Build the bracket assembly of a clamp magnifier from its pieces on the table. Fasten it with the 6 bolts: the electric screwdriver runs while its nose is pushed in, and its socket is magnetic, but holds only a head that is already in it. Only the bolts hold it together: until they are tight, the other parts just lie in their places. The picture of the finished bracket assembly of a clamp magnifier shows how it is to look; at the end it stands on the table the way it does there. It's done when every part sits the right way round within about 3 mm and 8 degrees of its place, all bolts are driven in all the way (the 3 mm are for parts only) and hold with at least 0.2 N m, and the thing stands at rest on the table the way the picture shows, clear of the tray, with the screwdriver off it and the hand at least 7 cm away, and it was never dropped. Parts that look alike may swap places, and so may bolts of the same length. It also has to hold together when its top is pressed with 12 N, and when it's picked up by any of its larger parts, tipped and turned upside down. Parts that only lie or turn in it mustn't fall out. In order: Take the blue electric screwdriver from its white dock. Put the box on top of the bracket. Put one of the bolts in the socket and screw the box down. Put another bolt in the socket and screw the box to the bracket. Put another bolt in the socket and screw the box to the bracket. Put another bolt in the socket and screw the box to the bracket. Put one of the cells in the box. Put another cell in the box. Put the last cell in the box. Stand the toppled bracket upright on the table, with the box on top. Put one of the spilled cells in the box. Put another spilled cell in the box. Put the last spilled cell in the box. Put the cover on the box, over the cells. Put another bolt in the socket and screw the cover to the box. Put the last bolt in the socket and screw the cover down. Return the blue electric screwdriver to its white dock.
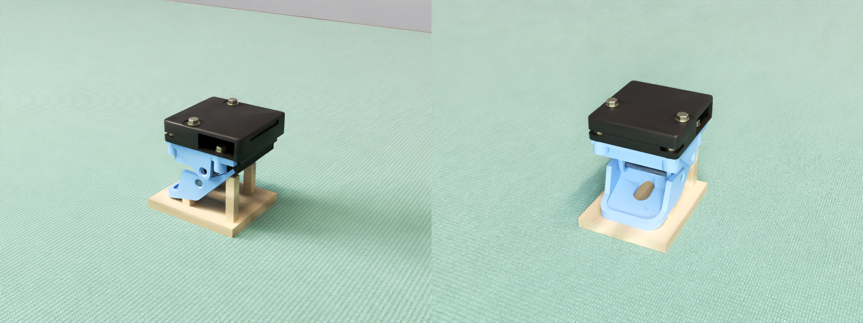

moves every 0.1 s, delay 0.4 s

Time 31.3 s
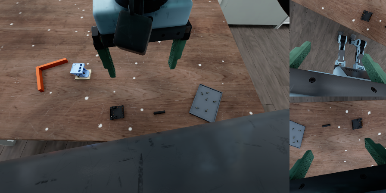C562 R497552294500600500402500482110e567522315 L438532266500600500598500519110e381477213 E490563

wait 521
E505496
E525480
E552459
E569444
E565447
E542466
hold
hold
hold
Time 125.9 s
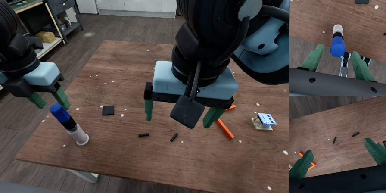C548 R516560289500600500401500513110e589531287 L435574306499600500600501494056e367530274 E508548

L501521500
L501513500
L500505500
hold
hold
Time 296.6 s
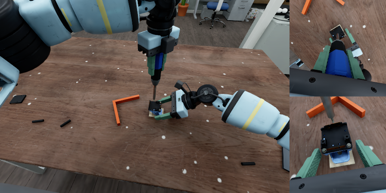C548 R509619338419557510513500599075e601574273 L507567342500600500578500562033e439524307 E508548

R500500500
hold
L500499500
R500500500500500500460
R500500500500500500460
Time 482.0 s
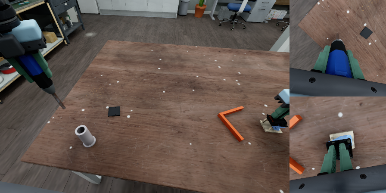C548 R631610325500600500600500494010e633546249 L427557320500600500588500547033e369528276 E508548

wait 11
R502503499
hold
R503503499
R503503500500502500500
R503503500500503500500
R503503500500504500500
R503503500500504499500
R503503500500505499500
R502503500500505500500
R502503500500505500500
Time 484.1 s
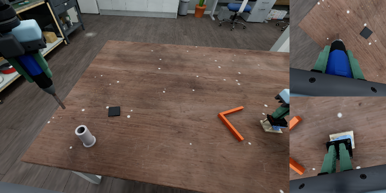C548 R631610325500600500600500491009e633546249 L427557320500600500588500547033e369528276 E508548

R501503500500504500500
R501503500500503500500
R501503500500502500500
hold
hold
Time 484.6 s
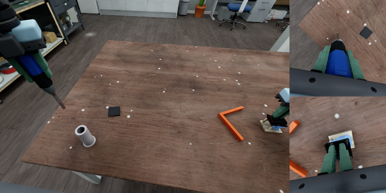C548 R632610326501600500598500482010e633547249 L427557320500600500588500547033e369528276 E508548

hold
hold
hold
hold
hold
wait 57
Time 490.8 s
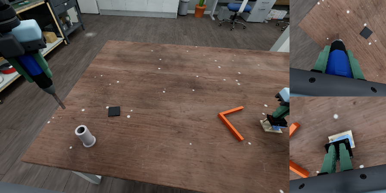C548 R632610326501600500598499480010e633547249 L427557320500600500588500547033e369528276 E508548

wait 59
R501501499
R501498499
R501492499500500501500
R500487500500500502537
R502490500502499508500
R504495500503498516500
R506500498504498519500
R505502498504498520500
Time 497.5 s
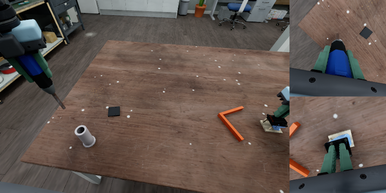C548 R632607325499600500598501480014e633546249 L427557320500600500588500547033e369528276 E508548

R505502498504498520500
R504502498503497519500
R504503498503497518500
R503504499503498517500
R500507499502499512500
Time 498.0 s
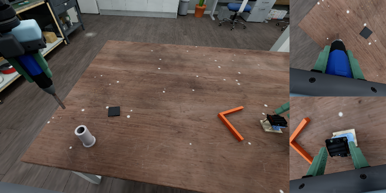C548 R635607325466594506592535485047e633549248 L427557320500600500588500547033e369528276 E508548

R496509500500499505500
R495509501
R495510501
R497508501
R498505501
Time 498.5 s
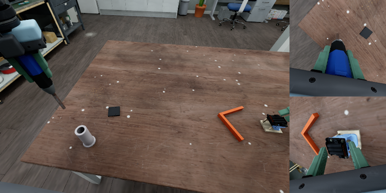C548 R635610324443582507581557490047e629554254 L427557320500600500588500547033e369528276 E508548

hold
hold
hold
hold
hold
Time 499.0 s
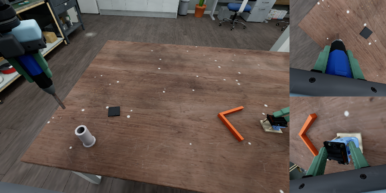C548 R634613325443582507582557490047e628556255 L427557320500600500588500547033e369528276 E508548

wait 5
R499501500
hold
R499502500
R500502500
R500502500
R500503500
hold
R500504500
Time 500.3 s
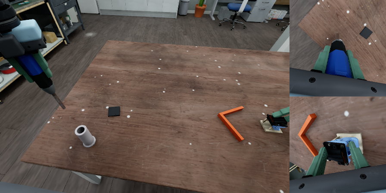C548 R633614325443582507582557490047e628556255 L427557320500600500588500547033e369528276 E508548

hold
hold
R500505500
hold
hold
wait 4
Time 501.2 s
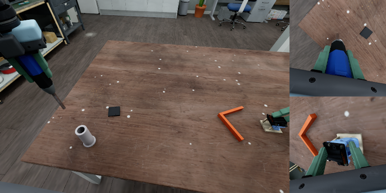C548 R633614325443582507581558490047e628556255 L427557320500600500588500547033e369528276 E508548

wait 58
R500504500500500499491
hold
R502506499
R502506499499500498500
hold
